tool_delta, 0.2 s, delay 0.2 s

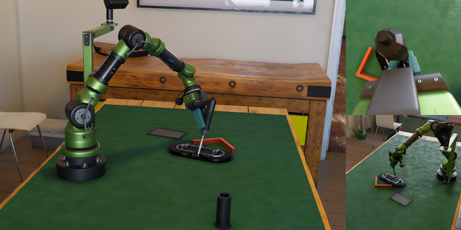R 134 558 1752, 32 83 -46, -60 -20 -77, 28. Camera 1449, 1 29 96, 100 -3 0

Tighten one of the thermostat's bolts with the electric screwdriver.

R500500504502497500472
